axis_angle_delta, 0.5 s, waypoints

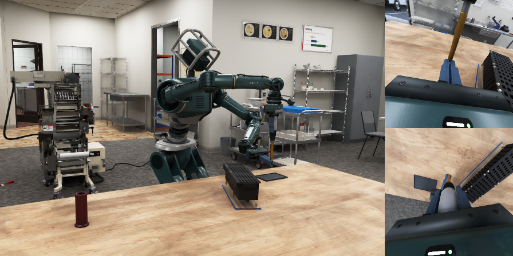R 577 -146 280, 0 0 -100, 0 -100 0, 35. L 568 -141 124, 85 -50 -17, -50 -86 0, 2. Base. Camera 1100 -1676 502, -53 84 -14, 84 54 2

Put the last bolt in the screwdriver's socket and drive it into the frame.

right position: -0.1 0.0 -0.5; rotation: -0.56 0.83 -0.02 0.3; gripper: 0.0
left position: 0.2 -0.1 0.1; rotation: -0.51 -0.86 -0.01 10.3; gripper: 0.4
base: 0.0 0.0 0.0
